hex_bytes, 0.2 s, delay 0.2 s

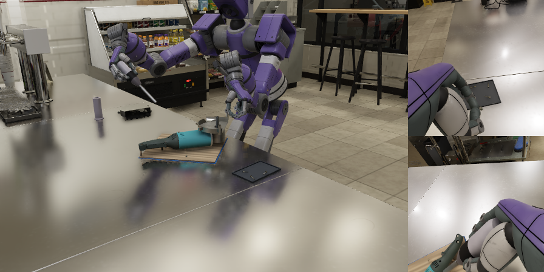R -306 288 1519, 67 66 -33, -67 35 -66, 29, tips 15 23 124, 23 67 125, 6 68 125, -10 43 55. L 91 407 1286, -37 90 -23, -74 -13 66, 0, tips 18 -39 106, 19 -52 108, 7 -45 63, -10 -43 56. Base. Camera 572, -1 34 94, 100 2 0

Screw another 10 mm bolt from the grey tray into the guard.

78F7A377D7E185187DDAA800800800800800800800800800800800800859A2B8A96D386D9E4FFF800800800800800800800800800800800800800800800
